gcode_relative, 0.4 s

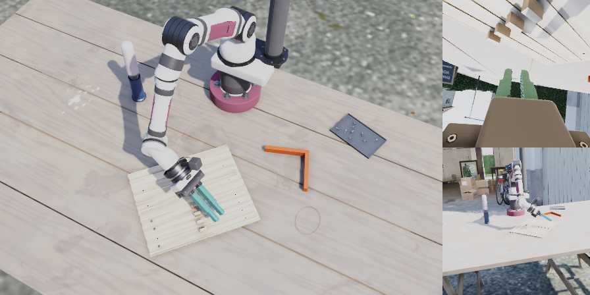R 443 165 64, 15 80 -58, -99 12 -9, 13. Camera 862 392 1091, -49 -25 -83, -46 89 0

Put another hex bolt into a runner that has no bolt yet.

G91 G1 X-62.1 Y65.7 Z1.7 A-7.4 B-0.3 C12.8 S13.1
